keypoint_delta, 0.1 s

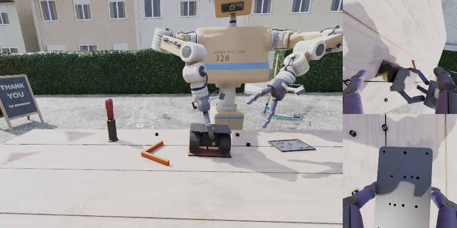R 151 270 680, 29 96 3, -11 7 -99, 77, tips 0 -46 146, 0 48 147. L 306 187 621, -65 70 -29, -61 -71 -36, 126, tips 0 75 146, 0 -74 147. Base. Camera 366, -1 28 96, 100 2 0

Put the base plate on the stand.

R500501500498499487501499518t500508500i500486500 Lt500500500
